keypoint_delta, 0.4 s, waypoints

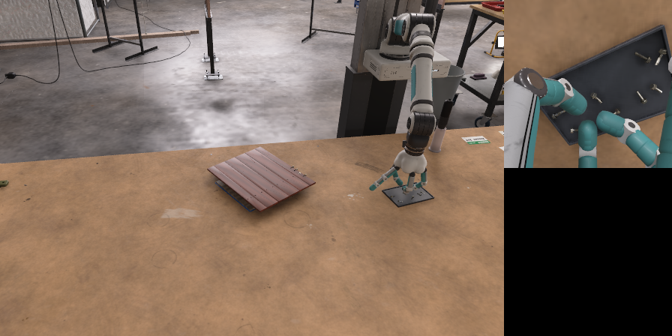R 527 833 1110, -1 100 2, 49 2 -87, 16, tips 0 -16 133, 112 -36 130, 10 13 133, -9 12 133, -113 -36 129. Base. Camera 864, 0 56 83, 100 0 0

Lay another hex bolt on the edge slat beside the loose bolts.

R506530504494500502504500498t500500500i502499499m500500499r500500500l501500500
